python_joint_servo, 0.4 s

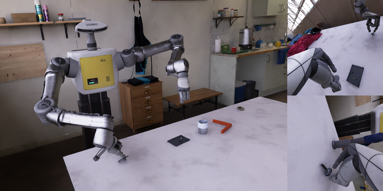R joints 58 31 -58 71 115 -91 -148, 591 -56 804, 1 61 -79, -100 1 0, 8, tips 16 34 134, 17 68 136, 7 47 80, -11 43 71. L joints 65 99 -83 131 66 -32 32, 541 371 983, 0 0 -100, -87 50 0, 2, tips 17 -37 123, 19 -64 124, 6 -47 80, -11 -43 71. Torso joints 726. Base. Camera 1561 -385 1427, -86 42 -29, 46 88 -7
right.servo_j([1.007, 0.542, -1.015, 1.239, 2.013, -1.585, -2.587])
right.gripper.move(0.008)
right.move_thumb(0.016, 0.034, 0.134)
right.move_index(0.017, 0.068, 0.136)
right.move_middle(0.007, 0.047, 0.080)
right.move_ring(-0.011, 0.043, 0.071)
left.servo_j([1.133, 1.722, -1.452, 2.287, 1.160, -0.550, 0.554])
left.gripper.move(0.002)
left.move_thumb(0.017, -0.037, 0.123)
left.move_index(0.019, -0.064, 0.124)
left.move_middle(0.006, -0.047, 0.080)
left.move_ring(-0.011, -0.043, 0.071)
torso.move(0.726)
base.move(0.000, 0.000, 0.000)

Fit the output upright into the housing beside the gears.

right.servo_j([0.988, 0.525, -1.036, 1.206, 2.000, -1.559, -2.614])
right.gripper.move(0.007)
right.move_thumb(0.016, 0.033, 0.134)
right.move_index(0.016, 0.067, 0.135)
left.servo_j([1.130, 1.720, -1.454, 2.285, 1.154, -0.548, 0.557])
left.move_ring(-0.011, -0.044, 0.070)
torso.move(0.727)
